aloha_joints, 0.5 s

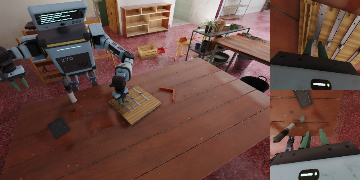R joints 123 61 -75 114 -79 107 41, 441 -302 287, 0 0 -100, 26 -97 0, 30. L joints 91 35 -67 77 68 -92 -125, 590 252 46, 0 1 -100, -28 96 1, 21. Torso joints 400. Base. Camera 1260 88 766, -70 29 -66, 40 91 -3
[1.595, 0.603, -1.178, 1.346, 1.179, -1.610, -2.190, 0.19, 2.150, 1.057, -1.306, 1.994, -1.373, 1.870, 0.711, 0.27, 0.400, 0.000, 0.000, 0.000]

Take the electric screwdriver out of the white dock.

[1.706, 0.534, -1.154, 1.161, 1.201, -1.669, -2.305, 0.27, 2.150, 1.057, -1.306, 1.995, -1.372, 1.870, 0.711, 0.27, 0.400, 0.000, 0.000, 0.000]
